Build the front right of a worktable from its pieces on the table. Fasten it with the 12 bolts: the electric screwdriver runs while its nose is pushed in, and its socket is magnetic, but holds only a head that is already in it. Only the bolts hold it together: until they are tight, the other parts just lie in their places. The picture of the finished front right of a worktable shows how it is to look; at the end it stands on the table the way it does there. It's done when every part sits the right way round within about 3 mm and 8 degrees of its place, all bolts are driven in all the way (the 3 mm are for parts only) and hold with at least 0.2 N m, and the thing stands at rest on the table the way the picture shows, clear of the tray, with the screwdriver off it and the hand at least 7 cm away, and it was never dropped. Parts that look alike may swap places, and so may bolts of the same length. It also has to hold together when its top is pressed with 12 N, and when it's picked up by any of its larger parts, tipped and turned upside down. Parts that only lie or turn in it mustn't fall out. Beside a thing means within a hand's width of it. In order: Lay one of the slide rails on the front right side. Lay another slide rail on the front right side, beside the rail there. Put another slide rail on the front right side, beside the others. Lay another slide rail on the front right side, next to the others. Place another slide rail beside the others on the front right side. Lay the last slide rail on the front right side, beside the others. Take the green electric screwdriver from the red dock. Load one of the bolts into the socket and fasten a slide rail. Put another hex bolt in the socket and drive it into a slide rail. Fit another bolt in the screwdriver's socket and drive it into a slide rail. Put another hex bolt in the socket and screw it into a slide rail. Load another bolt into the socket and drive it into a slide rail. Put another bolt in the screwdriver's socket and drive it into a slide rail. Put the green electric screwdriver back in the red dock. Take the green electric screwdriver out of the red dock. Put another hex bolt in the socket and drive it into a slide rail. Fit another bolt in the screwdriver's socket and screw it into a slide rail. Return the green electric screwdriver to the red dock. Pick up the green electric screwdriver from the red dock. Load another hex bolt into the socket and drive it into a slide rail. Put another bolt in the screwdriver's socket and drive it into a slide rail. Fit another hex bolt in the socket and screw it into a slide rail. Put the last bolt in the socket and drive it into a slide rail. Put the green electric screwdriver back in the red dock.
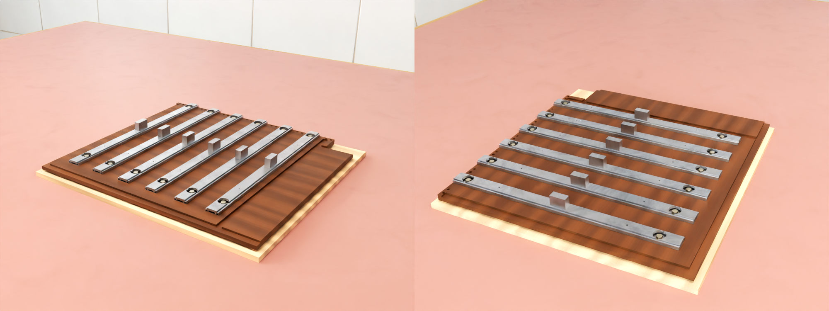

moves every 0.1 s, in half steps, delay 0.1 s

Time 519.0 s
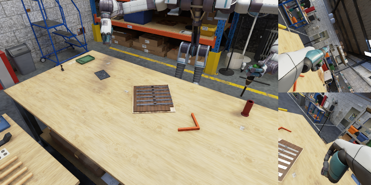C537 R446619537500600500492500400000t525550629i528567631m509554589e450590673 L641627474403480513514496599000t585383598i532436602m507441597e765570546

R468560550499454496500m500500503 L400508537513502513500m500501496
R468558550501454496500m500500503 L397508533512502516500
R470556550502454498500m500501502 L394508532511500514500
R470556550502454498500 L394510532513500513500i500501497
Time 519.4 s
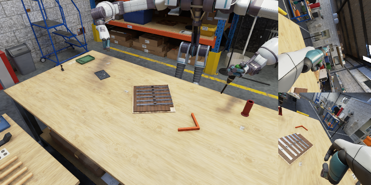C537 R440632547501600500526499403000t524543633i527573635m509554591e452589681 L620629481406468511516488598000t585383598i532437602m507441596e758582536

R470558552502454498500 L397512535513500513500
R470560552502454498500 L395512536513500513500e433580447
R470562552502454498500e499518486 L391508534513500513500
R470562550504452499500 L391506534514500515500
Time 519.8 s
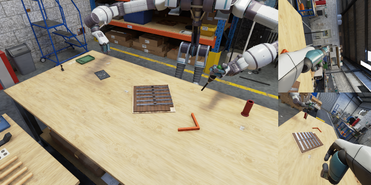C537 R434644558502600500557499418001t524543633i527573635m509554593e452592682 L598631488410456508518480596000t585383598i532437601m507442596e746599525

R468554548504452499500 L393504536514500515500i500501497
R472562551504454499500 L396514539513502513500
R475560553504454499500 L396510537513502513500e404582472
R474560551504454501500 L396510537513500513500
